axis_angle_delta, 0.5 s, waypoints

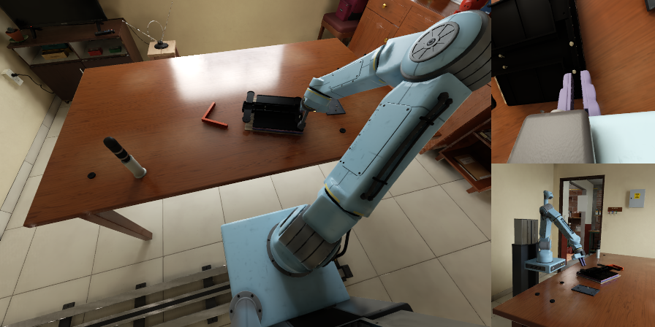R 551 -222 98, 50 -15 -85, -36 -93 -4, 11. Base. Camera 7 170 642, 52 -13 -84, -24 -97 0

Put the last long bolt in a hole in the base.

position: -0.1 -0.2 0.0; rotation: -0.41 0.91 0.01 0.7
base: 0.0 -10.5 0.1
